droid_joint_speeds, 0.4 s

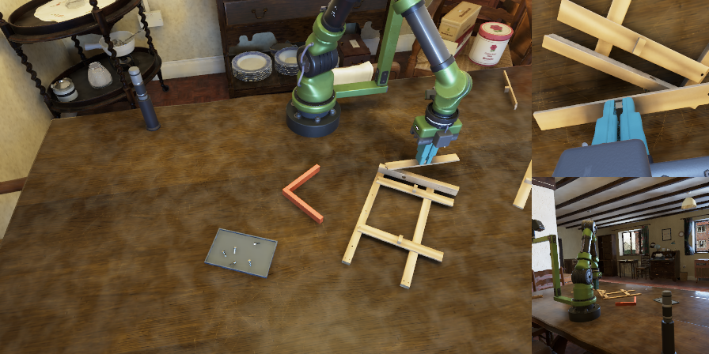R joints -23 20 17 117 -21 51 31, 286 220 836, 0 0 -100, 0 -100 0, 7. Camera 884 -242 1508, -66 6 -74, 14 99 -4

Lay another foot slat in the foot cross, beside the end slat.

[0.13, 0.13, -0.23, -0.24, 0.04, 0.12, 0.26, 1.00]
